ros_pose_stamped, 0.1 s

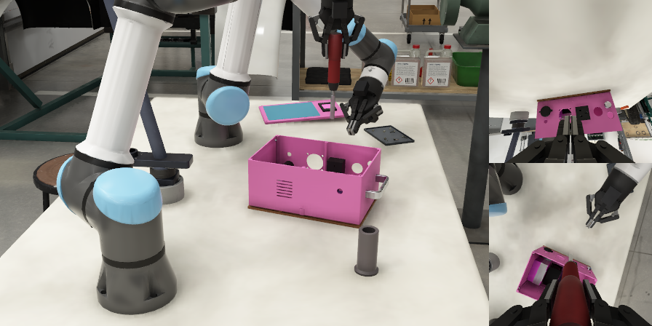R 409 150 347, -1 1 -100, 99 17 -1, 37. L 466 274 107, -30 -76 -58, 90 -43 10, 2. Camera 428 -1421 690, -14 91 -38, 99 15 -2
right_pose: {position: {x: 0.4088, y: 0.1499, z: 0.3466}, orientation: {x: -0.645, y: -0.764, z: 0.000, w: 0.006}}
right_gripper: {position: 0.0369}
left_pose: {position: {x: 0.4656, y: 0.2740, z: 0.1068}, orientation: {x: 0.761, y: 0.456, z: -0.365, w: 0.281}}
left_gripper: {position: 0.0018}

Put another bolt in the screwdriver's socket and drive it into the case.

right_pose: {position: {x: 0.4128, y: 0.1536, z: 0.3391}, orientation: {x: -0.649, y: -0.760, z: -0.003, w: 0.006}}
right_gripper: {position: 0.0273}
left_pose: {position: {x: 0.4496, y: 0.2405, z: 0.1146}, orientation: {x: 0.712, y: 0.459, z: -0.420, w: 0.326}}
left_gripper: {position: 0.0001}
